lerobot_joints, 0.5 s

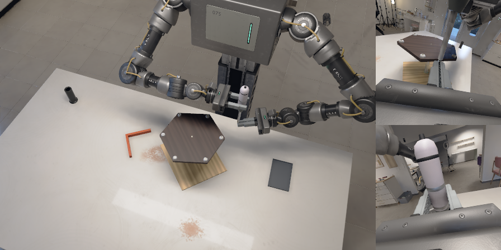R joints 46 21 -78 120 -15 -4 -127, 336 144 382, -9 100 0, 100 9 0, 34. L joints 46 60 -121 125 36 8 -146, 333 140 233, 43 -89 -14, -90 -43 1, 2. Torso joints 865. Base. Camera 1138 277 1402, -50 -24 -83, -40 92 -3
{"right_j1.pos": 46.2, "right_j2.pos": 21.3, "right_j3.pos": -77.6, "right_j4.pos": 119.6, "right_j5.pos": -14.9, "right_j6.pos": -3.5, "right_j7.pos": -127.4, "right_grip.pos": 31, "left_j1.pos": 45.5, "left_j2.pos": 59.7, "left_j3.pos": -121.4, "left_j4.pos": 124.9, "left_j5.pos": 36.4, "left_j6.pos": 7.9, "left_j7.pos": -145.9, "left_grip.pos": 2, "t1.pos": 864.6, "forward.pos": 0.0, "left.pos": 0.0, "turn_left.pos": 0.0}

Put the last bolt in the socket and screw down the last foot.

{"right_j1.pos": 46.1, "right_j2.pos": 21.3, "right_j3.pos": -77.5, "right_j4.pos": 119.8, "right_j5.pos": -14.8, "right_j6.pos": -3.9, "right_j7.pos": -127.5, "right_grip.pos": 0, "left_j1.pos": 46.0, "left_j2.pos": 60.3, "left_j3.pos": -121.2, "left_j4.pos": 126.2, "left_j5.pos": 35.9, "left_j6.pos": 7.2, "left_j7.pos": -146.1, "left_grip.pos": 4, "t1.pos": 864.7, "forward.pos": 0.0, "left.pos": 0.1, "turn_left.pos": 0.0}
